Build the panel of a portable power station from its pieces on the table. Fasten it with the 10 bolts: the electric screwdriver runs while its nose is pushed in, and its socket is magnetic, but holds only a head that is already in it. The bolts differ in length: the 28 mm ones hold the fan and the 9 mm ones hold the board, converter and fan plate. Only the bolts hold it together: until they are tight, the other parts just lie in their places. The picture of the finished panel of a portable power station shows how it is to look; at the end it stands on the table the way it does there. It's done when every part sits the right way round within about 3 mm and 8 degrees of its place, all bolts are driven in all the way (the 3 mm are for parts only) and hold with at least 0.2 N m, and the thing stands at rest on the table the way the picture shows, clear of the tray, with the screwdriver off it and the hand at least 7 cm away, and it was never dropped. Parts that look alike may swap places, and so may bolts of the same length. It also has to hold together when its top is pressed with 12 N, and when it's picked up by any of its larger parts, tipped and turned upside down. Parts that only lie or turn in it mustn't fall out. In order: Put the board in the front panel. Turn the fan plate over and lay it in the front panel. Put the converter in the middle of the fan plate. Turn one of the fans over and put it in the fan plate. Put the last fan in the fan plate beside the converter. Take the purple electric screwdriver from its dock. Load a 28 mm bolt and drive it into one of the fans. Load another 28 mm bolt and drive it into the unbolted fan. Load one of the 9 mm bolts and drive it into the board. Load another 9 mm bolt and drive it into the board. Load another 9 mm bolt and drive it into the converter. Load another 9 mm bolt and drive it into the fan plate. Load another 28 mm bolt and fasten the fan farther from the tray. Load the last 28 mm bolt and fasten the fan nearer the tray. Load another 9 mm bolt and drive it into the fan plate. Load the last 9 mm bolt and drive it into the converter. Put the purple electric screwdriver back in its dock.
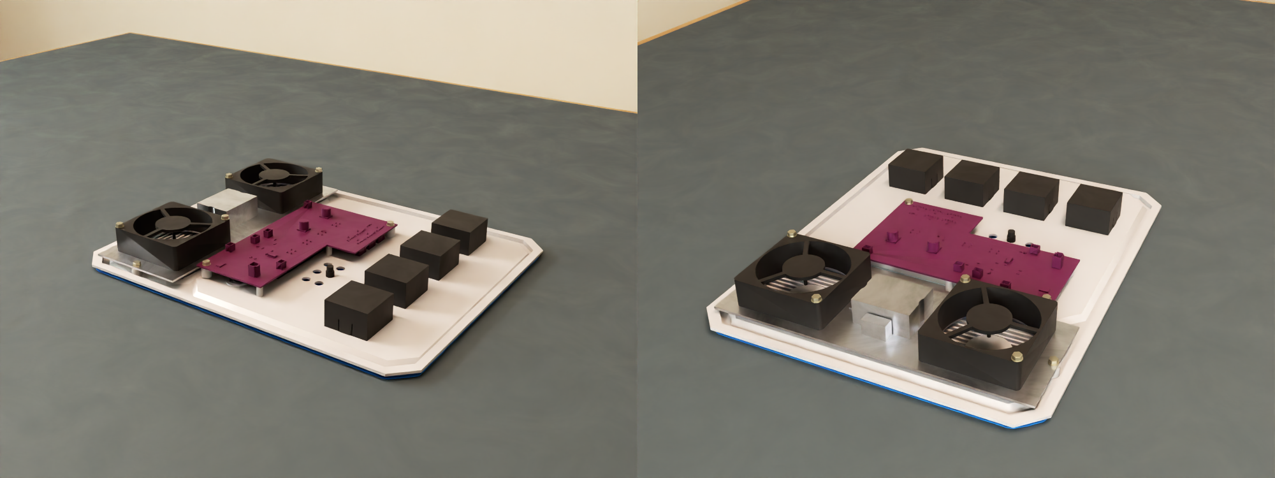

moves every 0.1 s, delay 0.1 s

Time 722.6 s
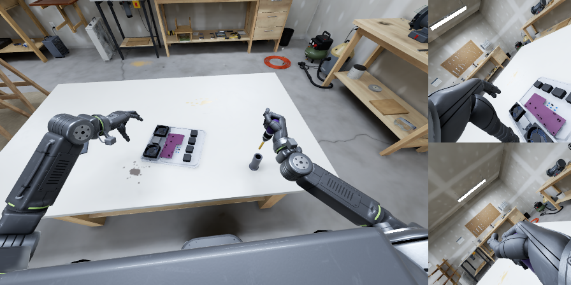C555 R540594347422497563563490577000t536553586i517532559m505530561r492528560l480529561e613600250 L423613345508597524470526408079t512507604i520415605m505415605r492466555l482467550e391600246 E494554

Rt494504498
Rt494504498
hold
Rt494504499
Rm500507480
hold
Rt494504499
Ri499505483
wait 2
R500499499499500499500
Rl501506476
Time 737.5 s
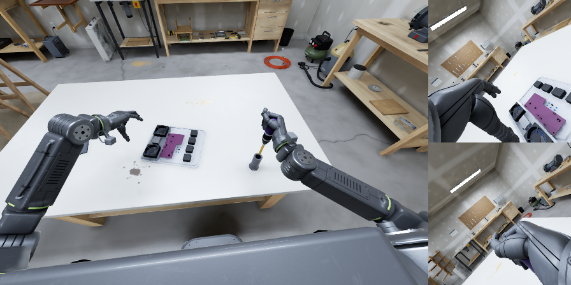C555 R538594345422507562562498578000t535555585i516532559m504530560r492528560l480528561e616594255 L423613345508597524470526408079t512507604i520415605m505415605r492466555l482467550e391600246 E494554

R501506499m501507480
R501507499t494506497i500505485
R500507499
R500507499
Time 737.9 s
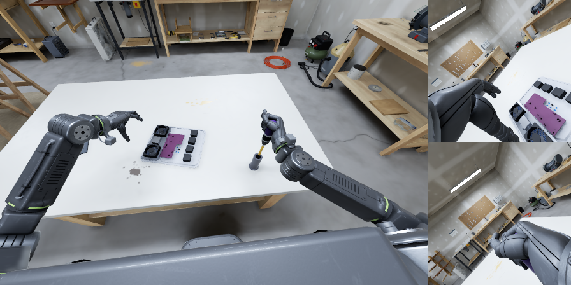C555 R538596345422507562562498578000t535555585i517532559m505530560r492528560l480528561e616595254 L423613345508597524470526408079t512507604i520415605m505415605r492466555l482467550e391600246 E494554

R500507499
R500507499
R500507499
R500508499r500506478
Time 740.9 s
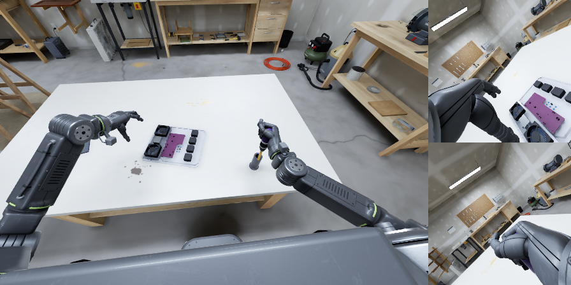C554 R537608348423511562562497578000t535554585i517531559m505530560r493527560l480528560e612602255 L422615349509596525469526409079t512507604i520415605m505415605r492466555l482467550e391602251 E494554

hold
Rm500507480
hold
Rr500507479l501506477
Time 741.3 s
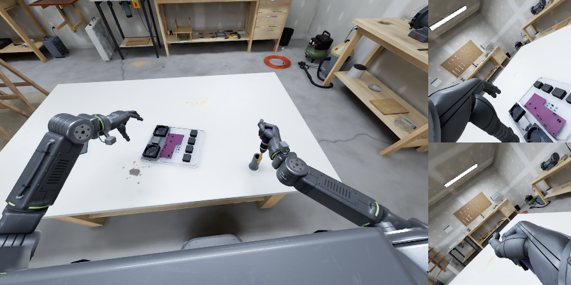C555 R539604344423512562563501578000t534555584i517531559m505530560r493527560l481527560e614596250 L424610345508597524469525408079t512507604i520415605m505415605r492466555l482467550e392597245 E494554

Ri499505485
hold
hold
hold
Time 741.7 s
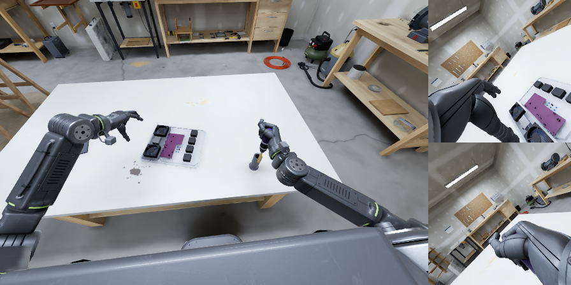C555 R538606346422511562563500578000t534555584i517531559m504530560r492527560l481527560e614599252 L423613346508597524470526408079t512507604i520415605m505415605r492466555l482467550e392600247 E494554

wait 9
Rt495504499
hold
hold
Rl502507477
hold
hold
Rl502507478
Rt495505498l501507477
Rl501508476
Rm501508481
hold
Rl501506477
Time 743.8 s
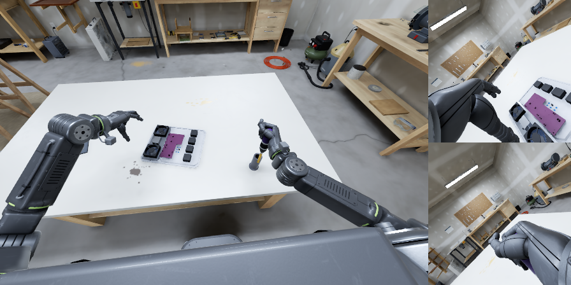C555 R538606345422511562562500578000t534555585i517531559m505530560r492527560l481527560e613599252 L423613346508597524470526408079t512507604i520415605m505415605r492466555l482467550e391600246 E494554

Rl501507478
Rl501506477
Rl501507478
Rl501506477
Rl501506478
Rt494505498l501506477
Rl501507478
Rl501506477
Rl501507478
hold
hold
Rl501506477
Rl501507478
Rl501507477
Rl501507478
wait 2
Rt495504497m500508481l501507477
Rl501507478
Rl501507477
Rl501507478
Rl501507477
Rl501507478
Rt495503499l501507477
Rt495503500l501507478
Rl501507477
Rl501507478
Rl501507477
Rl501507478
Rl502507477
Rl502507478
Rl501507477
Rl501507478
Rl501506477
Rl501507478
Rl501506477
Rl501507478
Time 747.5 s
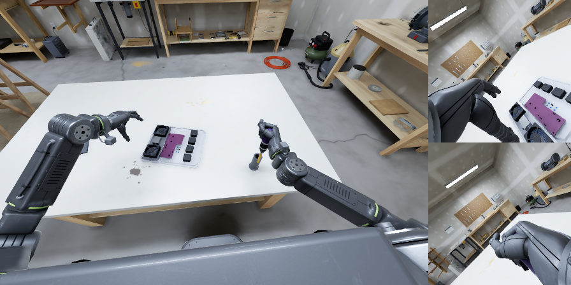C555 R538606345422511562562500578000t533555585i517531559m505529560r492527560l481526560e613599252 L423613346508597524470526408079t512507604i520415605m505415605r492466555l482467550e391600246 E494554

hold
hold
hold
hold
Ri500505485
hold
hold
hold
hold
hold
Rt496504499
hold
hold
hold
Rl500506478
hold
Ri499505485r500507479
Rl501507478
hold
Rt495504498
hold
hold
hold
Rt495504498l502507478
Rl501507477
Rl501507478
Rt495504498i499506485l501507477
Rl501507478
hold
hold
hold
hold
hold
Rt495504499
hold
Ri499506486
hold
hold
Rt496504499
hold
hold
hold
Rt495504498
hold
Rm501508481
Rt495504498
hold
Ri500506486
hold
hold
hold
hold
Rm500508481
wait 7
Rl500506478
hold
hold
Rl501507478
hold
hold
hold
hold
hold
Rl501507478
hold
hold
Rl501507477
Rl501507478
Rl501507477
Rl501507478
Rl501507477
Rl501507478
Ri499506486l501507477
Rl501507478
Rl501507477
Rl501507478
Rl501507477
Rl501507478
Rl501507477
Rl501507478
Rl501507477
Rl501507478
Rl501507477
Rl501507478
Rl501507477
Rl501507478
Ri500506486
hold
Rl501507477
Rl501507478
Rl501507477
Rl501507478
hold
hold
hold
hold
hold
R499498500
R499498498
R499498497
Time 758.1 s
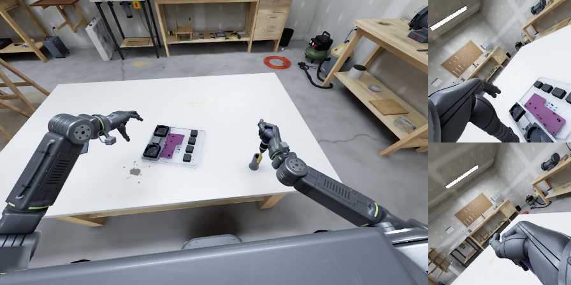C555 R538606345422511562562500578000t533555585i517531559m505529560r492526560l481526560e613599252 L423613346508597524470526408079t512507604i520415605m505415605r492466555l482467550e391600246 E494554

R499498496
R499498495
R499498493i499506487
R499497492
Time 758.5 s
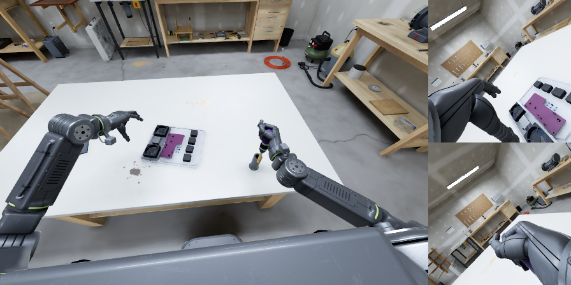C555 R538606344422510562562499578000t533555585i517531559m505529560r492526560l481526560e613599251 L423613346508597524470526408079t512507604i520415605m505415605r492466555l482467550e391600246 E494554

R499495491
R499492491t496504498l500508477
R500487491l500508478
R500482492l500508477
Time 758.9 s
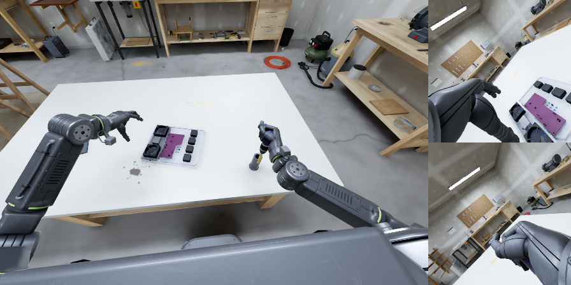C555 R538605342422509562562498578000t533555585i517531559m505529560r492526560l481526560e614599249 L423613345508597524470526408079t512507604i520415605m505415605r492466555l482467550e391600246 E494554

R500477493l500508478
R500473496l500508477
R500471497l500508478
R500472498l500508477
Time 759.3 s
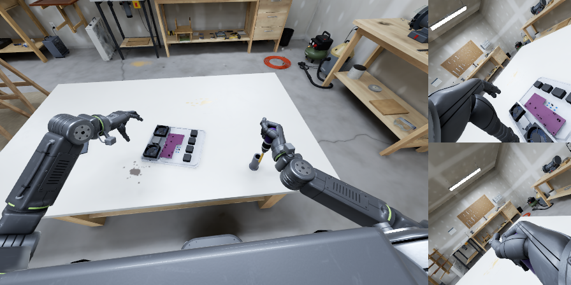C555 R538598340422509562562498578000t533555585i517531559m505529560r492526560l481526560e616595251 L423613345508597524470526408079t512507604i520415605m505415605r492466555l482467550e391600246 E494554

R500476498l501509478
R500483499l500508477
R500489499l501509478
R500494499l500508477
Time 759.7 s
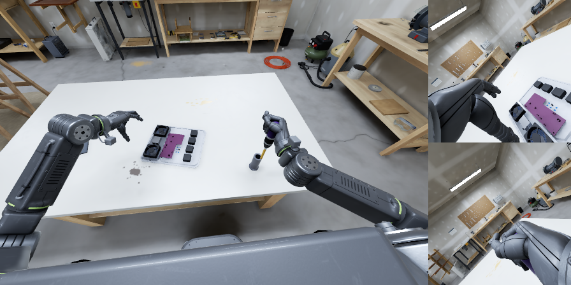C555 R538591340422509562562498578000t533555585i517531559m505529560r492526560l481526560e618591253 L423613345508597524470526408079t512507604i520415605m505415605r492466555l482467550e391600246 E494554

Ri500506487l500508478
Rl500508477
Rl500508478
Rl500508477
Rm500508481l500509478
Rl500508477
Rl501509478
Rt495504499l500508477
Rl500509478
Rl500508477
Rl500509478
Rl500508477
Rl500509478
Rl500508477
Rt496505497l500509478
Rl500508477
Rl500509478
Rl500508477
Rl500509478
Rl500508477
Rl501509478
Rl500508477
Rl500509478
Rl500508477
Rl500509478
Rt495504498l500508477
Rl500509478
Rr499507479l500508477
Rl500509478
Rt496504499l500508477
Rl500509478
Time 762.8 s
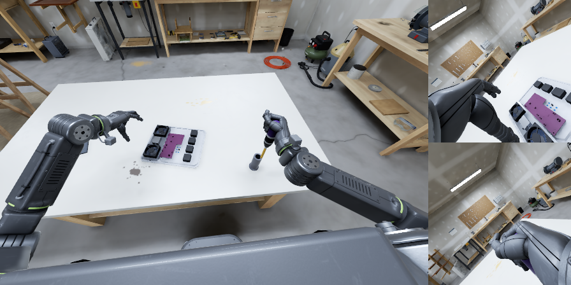C555 R538591340422509562562498578000t533554586i517531559m505529560r492526559l481526560e619591254 L423613345508597524470526408079t512507604i520415605m505415605r492466555l482467550e391600246 E494554

Rl500508477
Rl500509478
Rl500508477
Rr500508479l500509478
Ri499506487l500508477
Rl501509478
Rt496505497l500508477
Rl500509478
Rl500508477
Rl500509478
Rt496505498l500508477
Rl500509478
Rl500508477
Ri500506487l500509478
Rl500508477
Rl500509478
Rl500508477
Rl500509478
Rl500508477
Rl500509478
Rl500508477
Rl500509478
Rl500508477
Rr500508479l500509478
Rl500508477
Rl500509478
Rl500508477
Rl501509478
Rl500508477
Rl500509478
Rl500508477
Rl500509478
Rl500508477
Rl500509478
Rl500508477
Rl500509478
Rl500508477
Rl500509478
Rl500508477
Rl500509478
Rl500508477
Rm500508482l500509478
Rl500508477
Rl500509478
Rl500508477
Rl500509478
Rl500508477
Rl500509478
Rl500508477
Rl500509478
Rl500508477
Rl500509478
Rl500508477
Rl500509478
Rl500508477
Rl500509478
Rl500508477
Rl500509478
Rl500508477
Rl500509478
Rl500508477
Rl500509478
Rl500508477
Rl500509478
Rl500508477
Rl500509478
Rl500508477
Rl500509478
Rl500508477
Rl500509478
Rl500508477
Rl500509478
Rl500508477
Rl500509478
Rt495505497l500508477
Rl500509478
Rl500508477
Rl500509478
Rl500508477
Rl500509478
Rt496505498r499507479l500508477
Rm501508482l500509478
Rl500508477
Rl500509478
Rl500508477
Rm500508482l500509478
Rl500508477
Rl500509478
Rl500508477
Rr500508479l500509478
Rl500508477
Rt496504498l500509478
Rl500508477
Rl500509478
Rl500508477
Rl500509478
Rl500508477
Rl500509478
Rl500508477
Rl500509478
Rl500508477
Rm500508482l500509478
Rl500508477
Rl500509478
Rl500508477
Rl500509478
Rl500508477
Rl500509478
Rr500508479l499508477
Rl500509478
Rl500508477
Rl500509478
Rl500508477
Rt497504498l500509478
Rl500508477
Rl500509478
Rl500508477
Rl500509478
Rl500508477
Rt496504498l500509478
hold
hold
Rl499508477
Rl500508478
Rl499508477
Rl500509478
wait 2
Rt495504499l500508477
Rl500509478
Rl500508477
Rl500509478
Rl500508477 L504499498500501500500
Rl500509478 L514499495501505499500
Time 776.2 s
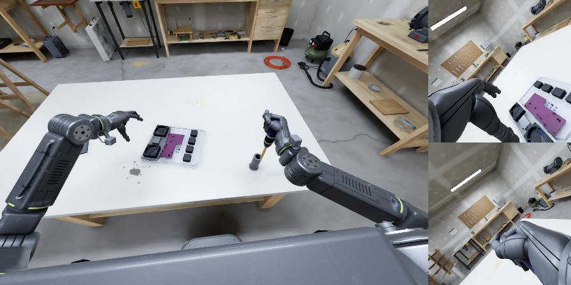C555 R538591340422509562562498578000t532555585i517531558m505529560r492526559l481526560e619591254 L423613345508597524470526408079t512507604i520415605m505415605r492466555l482467550e391600246 E494554

Rl500508477 L528499491503510498500
Rt496505498l500509478 L543500487504515496500
Rl500508477 L554501485505519495500
Rl500509478 L560501483506521495500
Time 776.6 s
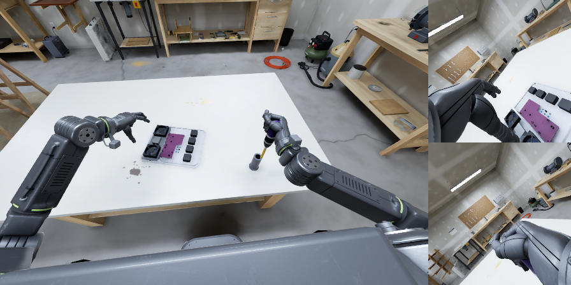C555 R538591340422509562562498578000t533555586i517531558m505529560r492526559l481526560e619591254 L432613343513596526461529412079t512507604i520415605m505415605r492466555l482467550e392601246 E494554

Rt496505497 L563501483506522495500
L564501483506523494500
Rl500508477 L565500483506523494500
Rl500509478 L565500483506523494500
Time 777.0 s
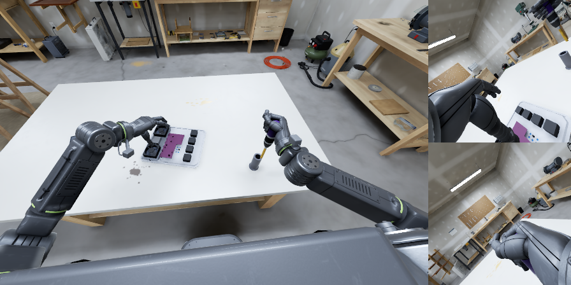C555 R538591340422509562562498578000t533555585i517531558m505529560r492526559l481526560e619591254 L451613339524593527444536425079t512507604i520415605m505415605r492466555l482467550e396604247 E494554

L565500482506523494500
L564501482506523494500
Rl499508477 L561501483506522494500
Rl500509478 L554500485505520495500
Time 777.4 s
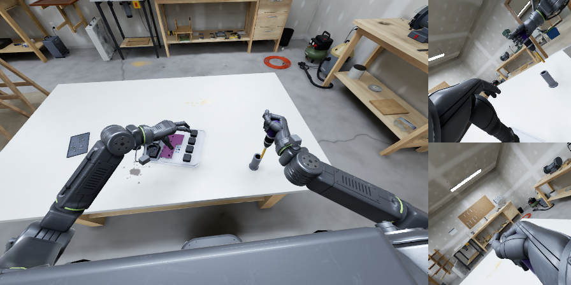C555 R538591340422509562562498578000t533555585i517531558m505529560r492526559l481526560e618591254 L471613334535590526430544443079t512507604i520415605m505415605r492466555l482467550e401608251 E494554

Rl499508477 L545500487504517495500e522510513
Rl500509478 L535500489503513496500
L525499492503509497500
L515499494
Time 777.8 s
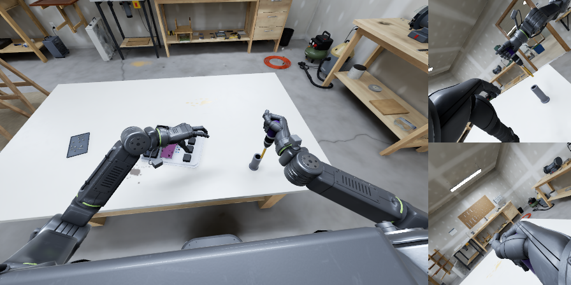C555 R539588339422509562562498578000t533555585i517531558m505529560r492526559l481526559e619589252 L487611330544587523423549459079t512507604i520415605m505415605r492466555l482467550e408609254 E494554

L507499497501503499500
hold
hold
hold
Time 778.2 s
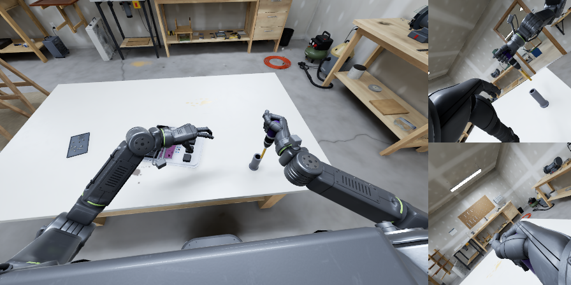C555 R539588339422509562562498578000t533555585i517531558m505529560r492526559l481526559e619589252 L490611329545586522423551462079t512507604i520415605m505415605r492466555l482467550e410610255 E494554

Rt496504498
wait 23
Rt497503499r499507479
hold
hold
hold
hold
hold
Rt496504498
hold
hold
Rr500508479
hold
hold
hold
hold
hold
hold
hold
hold
hold
hold
hold
Rt496504498
Rr500508479
hold
hold
hold
hold
hold
Rm500508483
hold
hold
hold
hold
hold
hold
hold
hold
hold
hold
hold
hold
Rt495505498
hold
hold
hold
hold
hold
hold
hold
Rt496504498
hold
hold
hold
hold
Rt497504498
hold
Rm501508483
hold
hold
hold
hold
hold
hold
hold
hold
Rm500508483
hold
Ri500506488
hold
hold
Rl500509477
Rl500509478
Rl500509477
Rl500509478
hold
hold
hold
hold
Rm500508482
hold
Rt496504499
hold
Rl499508477
Rt496504498l499509478
hold
hold
hold
Rl500509478
hold
hold
hold
hold
Rm499508483l500509477
Rt496504497l500509478
Rl500509477
Rl500509478
Rm500508483
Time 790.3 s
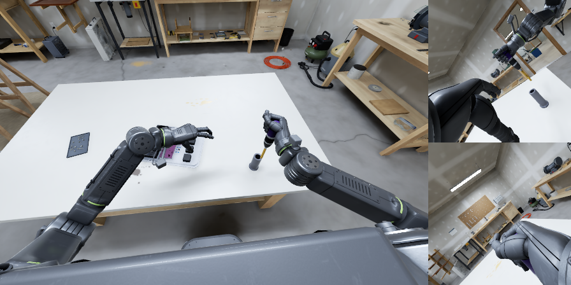C555 R539588339422509562562498578000t532555586i516531558m505529560r492526559l481526559e619589252 L490611329545586522423551462079t512507604i520415605m505415605r492466555l482467550e410610255 E494554

hold
Rt496504499
hold
hold
Ri499506487
Rt497504499m501508483
Rr499508479
hold
Rt496504498
Ri500506487
hold
hold
hold
Rl499509478
Rt496504497m500508483
hold
hold
Rr500508479
Rl500509478
Rt497503499
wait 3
B502503500
B507512500
R499499499500500499500 B515524500
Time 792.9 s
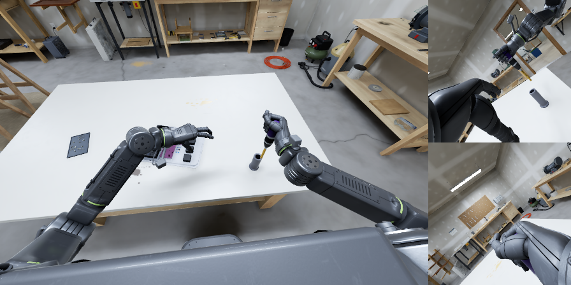C555 R539588339422509562562498578000t532555585i517531558m505529560r492526559l481526559e619589252 L489611329545586522422550462079t512507604i520415605m505415605r492466555l482467550e410610256 E494554

B522535500
Rl500509477 L494501501 B528545500
Rt496503499l500509478 B531552500
Rl500509477 B534555500
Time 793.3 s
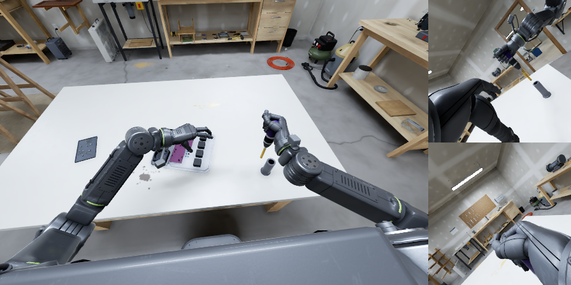C554 R534593336424509564564497577000t532555585i517531558m505529560r492526559l481526559e615594247 L485616328546586521422551464079t512507604i520415605m505415605r492466555l482467550e406614254 E494554

Rl500509478 B534555500
Rl500509477 B533553500
Rl500509478 B529548500
B525540501
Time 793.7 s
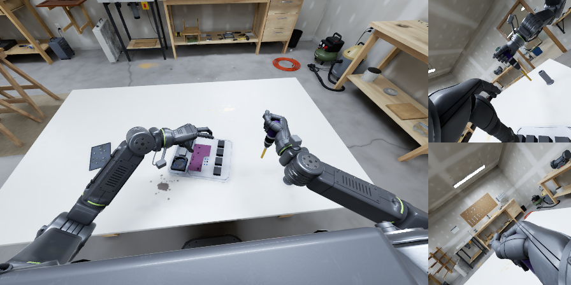C554 R533589342423509563563497578000t532555585i517531558m505529560r492526559l481526559e616589252 L484612332546586522422551463079t512507604i520415605m505415605r492466555l482467550e407611258 E494554

B518530501
B511518500
hold
hold
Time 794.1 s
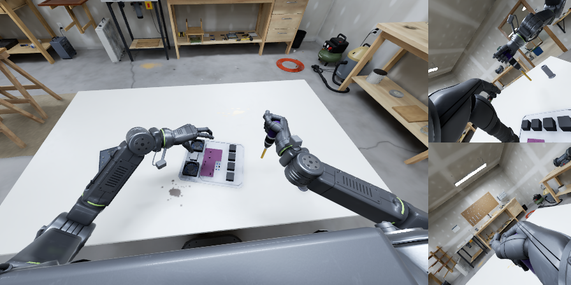C554 R539587338423509563563497577000t532555585i517531558m505529560r492526559l481526559e620587249 L490610329546586521422551463079t512507604i520415605m505415605r492466555l482467550e411608255 E494554

hold
hold
hold
Rl499509477
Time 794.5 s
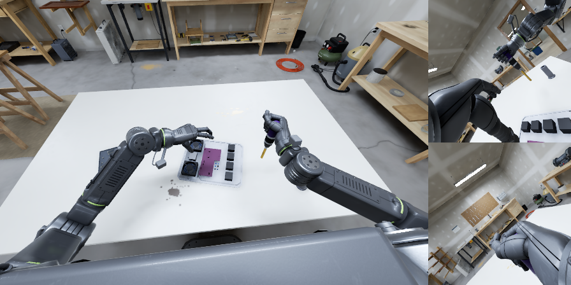C554 R542592337422509562562497578000t532555585i517531558m505529560r492526559l481526559e622592250 L493615327545586522423550462079t512507604i520415605m505415605r492466555l482467550e413614253 E494554

Rm499508483l499509478
Rt497504499
hold
hold
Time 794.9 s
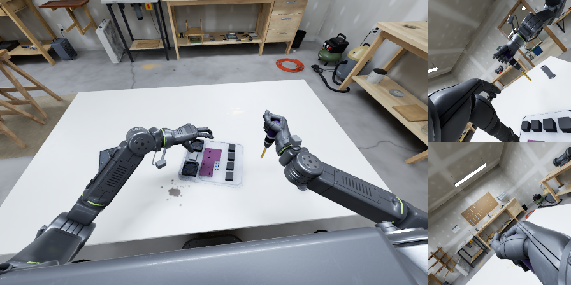C554 R543592336422509562562497578000t532555585i517531558m504529560r492526559l481525559e623592249 L494615326545586522423551462079t512507604i520415605m505415605r492466555l482467550e414613253 E494554

Rl500509478
Rm500508483
hold
hold
hold
Rt496504497
Ri501506487m501508483
hold
hold
hold
Ri500506488
Rl500509477
Rl500509478
Rl500509477
Rt497503499i499506488l500509478
Rm500508483
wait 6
Ri500506487
Rl499509477
Rt496504499m499508483l499509478
hold
hold
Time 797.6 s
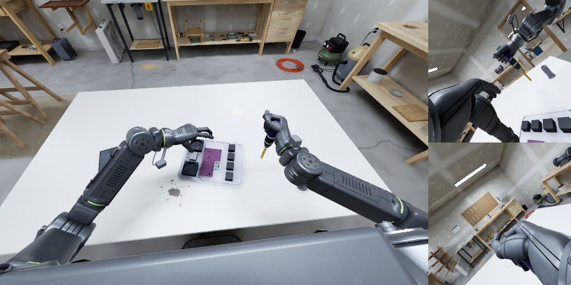C554 R543592336422509562562497578000t532555585i517531558m505529560r492526559l481525559e623592249 L493615326545586522423551462079t512507604i520415605m505415605r492466555l482467550e414613253 E494554

hold
Rl500509478
hold
Rm500508483
hold
hold
hold
Rt497505497
Rm501508483
hold
hold
hold
hold
Rt496504498
hold
Rm500508483
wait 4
Lt501498501i499502501m500501500
Lt501484501i496510502m499512499
Lt503464489i495526503m499533488
Rm499508483 Lt504460472i496537500m499544469
Lt504472463i498534498m501535460
